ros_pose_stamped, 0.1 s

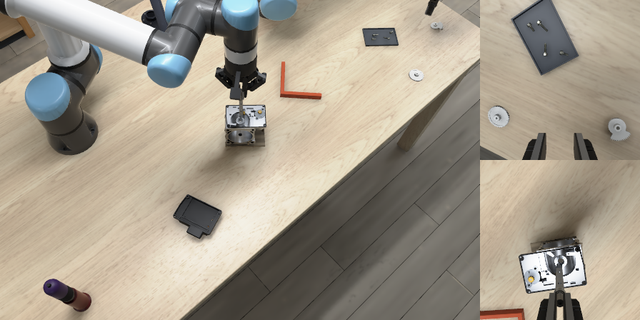R 411 -40 246, 0 0 -100, -76 -65 0, 6. L 508 685 151, 10 -13 -99, -38 91 -16, 26. Camera 916 -481 1163, -34 30 -89, 66 75 0
right_pose: {position: {x: 0.4113, y: -0.0399, z: 0.2458}, orientation: {x: -0.909, y: 0.417, z: 0.002, w: 0.001}}
right_gripper: {position: 0.0055}
left_pose: {position: {x: 0.5076, y: 0.6854, z: 0.1513}, orientation: {x: -0.196, y: 0.977, z: -0.072, w: 0.037}}
left_gripper: {position: 0.0260}

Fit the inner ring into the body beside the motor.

right_pose: {position: {x: 0.4113, y: -0.0398, z: 0.2459}, orientation: {x: -0.909, y: 0.417, z: 0.002, w: 0.001}}
right_gripper: {position: 0.0001}
left_pose: {position: {x: 0.5099, y: 0.7262, z: 0.1260}, orientation: {x: -0.282, y: 0.957, z: -0.022, w: 0.054}}
